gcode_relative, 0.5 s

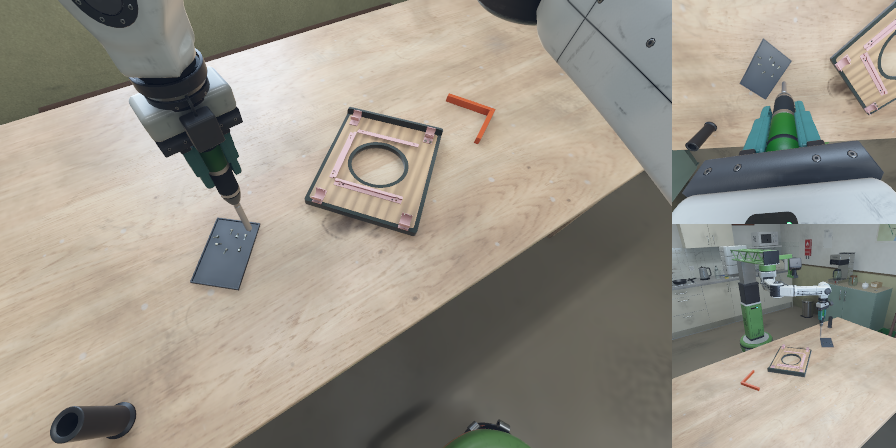R 821 155 236, 1 0 -100, 10 -99 0, 31. Base. Head -31 59. Camera 500 160 553, 44 -27 -86, -52 -85 0

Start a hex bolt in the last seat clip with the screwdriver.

G91 G1 X22.1 Y-114.4 Z0.9 A0.0 B0.2 C34.4 S0.4
